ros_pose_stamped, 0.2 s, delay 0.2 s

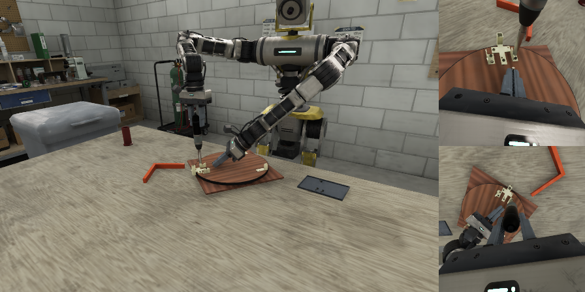R 513 -211 204, 3 2 -100, 3 -100 -2, 31. L 488 -151 38, 33 -69 -65, -90 -44 0, 2. Base. Camera 1280 329 481, -80 -47 -37, -49 87 -4
right_pose: {position: {x: 0.5127, y: -0.2108, z: 0.2042}, orientation: {x: -1.000, y: -0.015, z: -0.016, w: 0.011}}
right_gripper: {position: 0.0307}
left_pose: {position: {x: 0.4883, y: -0.1514, z: 0.0375}, orientation: {x: 0.769, y: -0.482, z: 0.357, w: 0.223}}
left_gripper: {position: 0.0016}
base: {forward: 0.0000, left: 0.0000, turn_left: 0.000}

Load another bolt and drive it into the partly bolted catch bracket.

right_pose: {position: {x: 0.5162, y: -0.2068, z: 0.2024}, orientation: {x: -1.000, y: -0.012, z: -0.018, w: 0.010}}
right_gripper: {position: 0.0000}
left_pose: {position: {x: 0.4879, y: -0.1515, z: 0.0376}, orientation: {x: 0.769, y: -0.482, z: 0.357, w: 0.223}}
left_gripper: {position: 0.0000}
